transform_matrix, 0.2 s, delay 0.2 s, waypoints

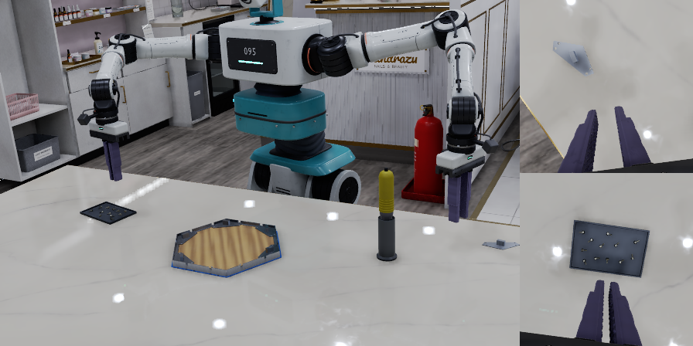R 512 -232 103, 0 0 -100, 5 -100 0, 8. L 133 663 68, 0 -1 -100, 99 -11 0, 26. Base. Camera 1464 1359 721, -66 -68 -34, -70 71 -7
right matrix: 0.999 0.049 0.002 0.512 0.049 -0.999 0.004 -0.232 0.002 -0.003 -1.000 0.103; gripper: 0.008
left matrix: 0.112 0.994 -0.001 0.133 0.994 -0.112 -0.010 0.663 -0.010 0.000 -1.000 0.068; gripper: 0.026
base: 0.000 0.000 0.000

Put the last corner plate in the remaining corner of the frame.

right matrix: 0.999 0.053 -0.001 0.512 0.053 -0.999 0.005 -0.232 -0.001 -0.006 -1.000 0.103; gripper: 0.009
left matrix: 0.018 1.000 0.001 0.113 1.000 -0.018 -0.001 0.741 -0.001 0.001 -1.000 0.058
base: -0.001 0.000 0.000
